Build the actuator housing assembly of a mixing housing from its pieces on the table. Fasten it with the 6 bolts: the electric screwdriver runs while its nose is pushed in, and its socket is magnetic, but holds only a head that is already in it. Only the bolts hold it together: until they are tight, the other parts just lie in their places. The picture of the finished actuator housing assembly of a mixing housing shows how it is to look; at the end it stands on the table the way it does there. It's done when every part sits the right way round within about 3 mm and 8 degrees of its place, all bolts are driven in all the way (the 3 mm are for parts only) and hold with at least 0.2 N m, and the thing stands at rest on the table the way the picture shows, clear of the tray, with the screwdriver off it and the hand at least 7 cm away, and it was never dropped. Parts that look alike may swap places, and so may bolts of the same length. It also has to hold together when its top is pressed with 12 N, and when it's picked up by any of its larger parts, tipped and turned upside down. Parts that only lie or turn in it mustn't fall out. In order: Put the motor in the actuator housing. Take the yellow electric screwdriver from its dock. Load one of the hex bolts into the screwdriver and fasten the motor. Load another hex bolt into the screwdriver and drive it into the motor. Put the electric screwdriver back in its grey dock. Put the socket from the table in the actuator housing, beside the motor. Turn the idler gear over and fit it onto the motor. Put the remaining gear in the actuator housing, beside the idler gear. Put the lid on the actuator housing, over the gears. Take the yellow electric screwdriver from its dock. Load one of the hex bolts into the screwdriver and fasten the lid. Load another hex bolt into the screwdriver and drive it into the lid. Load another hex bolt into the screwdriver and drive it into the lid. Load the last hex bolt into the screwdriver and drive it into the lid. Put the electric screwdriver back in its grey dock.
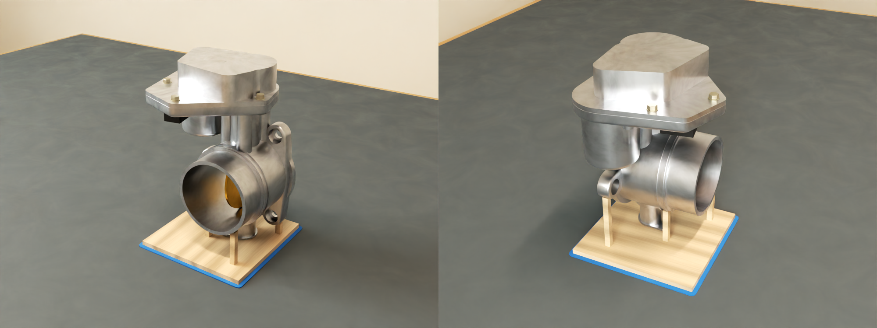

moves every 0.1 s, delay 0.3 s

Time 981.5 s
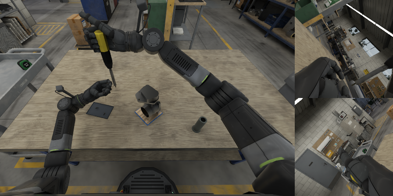C551 R449538341418500443443500582000t566595580i522548575m505545576r489544576l471547575e565573313 L453599351597488480480502402007t517469607i518437608m507456574r490460566l478461559e412618262 E500550

R554510509e532513486 L495506506507506528500
R555510510 L496506504507505525500
R555509509501499500500 L497506503506504522500
R554508509e527508485 L498504502505503517500
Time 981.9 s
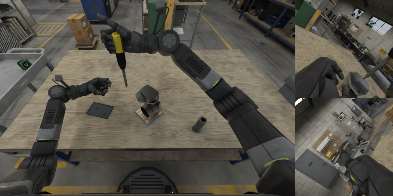C551 R462540344417500444444500583000t566595580i522548575m505545576r489544576l471547575e573577309 L451603353594522474473503404007t517469607i518437608m507456574r490460566l478461559e404612267 E500550

R553508509 L499502501504502512500
R546511509 L500500500502501506500
R536514506 L501499499
R520517503
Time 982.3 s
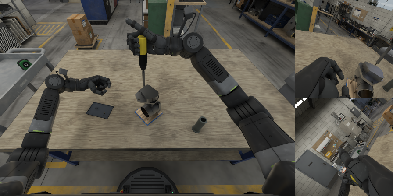C551 R486545348418500443443500582000t566595580i522548575m505545576r489544575l471547575e587582302 L449607355580552471466501406007t517469607i518437608m507456574r490460566l478461559e398605272 E500550

R508516500
hold
R500503499501500500500
hold
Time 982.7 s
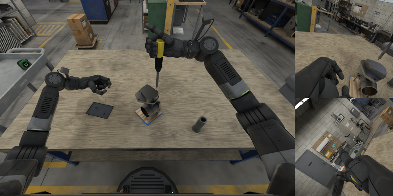C551 R497550351418500443443500582000t566595580i522548575m505545576r489544575l471547575e590584298 L448607355578555472465501406007t517469607i518437608m507456574r490460566l478461559e397605272 E500550

hold
hold
hold
R500498498
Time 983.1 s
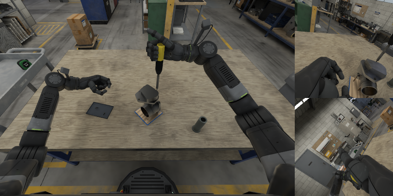C551 R498553351418500443443499582000t566595580i522548575m505545576r489544575l471547575e590586298 L448607355578555472465501406007t517469607i518437608m507456574r490460566l478461559e397605272 E500550

hold
hold
hold
hold
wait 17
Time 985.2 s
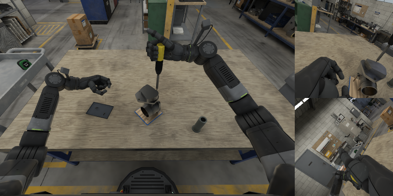C551 R498553351418500443443499582000t566595580i522548575m505545576r489544575l471547575e590586298 L448607355579555472465501406007t517469607i518437608m507456574r490460566l478461559e397605272 E500550

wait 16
R500500499
R498503499
R497506500
R498507500
R500505499
hold
